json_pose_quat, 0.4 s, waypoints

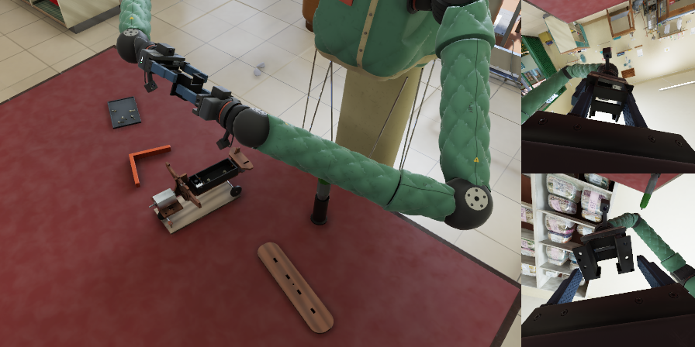R 673 -151 387, 0 100 0, -87 0 -50, 99. L 686 -135 364, -2 -100 -1, 87 -2 49, 48. Camera 1254 583 1057, -51 -44 -74, -65 76 0
{"right": {"position": [0.673, -0.151, 0.387], "rotation": [0.612, -0.613, 0.352, 0.356], "gripper": 0.099}, "left": {"position": [0.686, -0.135, 0.364], "rotation": [0.605, 0.617, 0.353, -0.360], "gripper": 0.048}}

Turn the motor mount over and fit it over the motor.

{"right": {"position": [0.674, -0.205, 0.382], "rotation": [0.596, -0.633, 0.359, 0.340]}, "left": {"position": [0.697, -0.117, 0.351], "rotation": [0.584, 0.663, 0.343, -0.318], "gripper": 0.037}}
